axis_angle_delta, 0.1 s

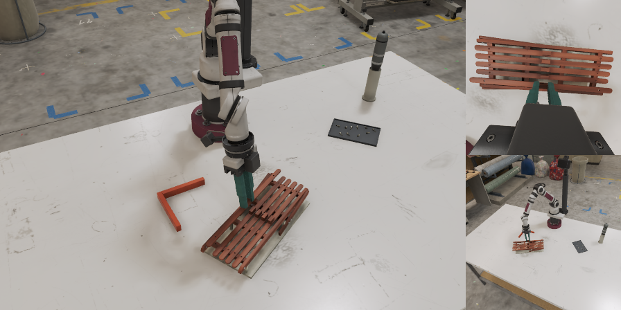R 398 -114 79, 15 7 -99, 47 -88 1, 17. Camera 1057 -483 827, -69 35 -63, 45 89 0

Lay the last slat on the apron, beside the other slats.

position: 0.0 0.0 -0.7; rotation: -0.17 -0.93 0.34 0.1; gripper: 1.1
